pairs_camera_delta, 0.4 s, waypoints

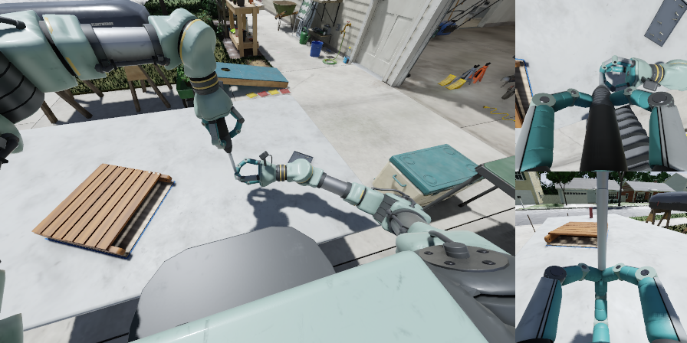R -81 9 623, -99 2 16, 14 -35 93, 0, tips 0 -7 133, 6 4 133, -6 3 132. L -96 -94 505, 12 64 76, 89 -41 20, 28, tips 0 22 133, 16 -12 133, -21 -11 132. Base. Head -15 50. Camera 1355, 0 -63 -77

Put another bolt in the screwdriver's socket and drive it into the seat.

R: position x=+1 y=+0 z=+0 rotation rx=-0.1 ry=+0.1 rz=+0.0 thumb thumb_x=+0 thumb_y=+4 thumb_z=-3 index index_x=-5 index_y=-4 index_z=-4 middle middle_x=+4 middle_y=-2 middle_z=-2 | L: position x=+19 y=-10 z=+8 rotation rx=-4.9 ry=-10.7 rz=-1.0 grip=-15 thumb thumb_x=+0 thumb_y=-16 thumb_z=-12 index index_x=-17 index_y=+13 index_z=-13 middle middle_x=+17 middle_y=+12 middle_z=-11 | base forward=+0 left=+0 turn_left=+0.0 | head pan=+0.1 tilt=+0.0
